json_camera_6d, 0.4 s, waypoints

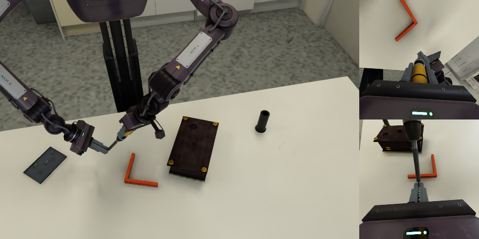R -287 117 1199, 75 48 46, -10 77 -63, 2. L -191 46 1098, -56 48 67, -65 25 -72, 30. Base. Camera 1100, -1 -64 -77
{"right": {"position": [-0.287, 0.117, 1.199], "rotation": [0.658, -0.425, -0.621, -0.103, 0.766, -0.634], "gripper": 0.002}, "left": {"position": [-0.191, 0.046, 1.098], "rotation": [0.511, 0.841, -0.175, -0.650, 0.246, -0.719], "gripper": 0.030}, "base": [0.000, 0.000, 0.000]}

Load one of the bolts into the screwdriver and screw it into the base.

{"right": {"position": [-0.287, 0.117, 1.198], "rotation": [0.657, -0.426, -0.621, -0.104, 0.765, -0.635], "gripper": 0.017}, "left": {"position": [-0.191, 0.046, 1.098], "rotation": [0.511, 0.842, -0.175, -0.654, 0.248, -0.715], "gripper": 0.000}, "base": [0.000, 0.000, 0.000]}
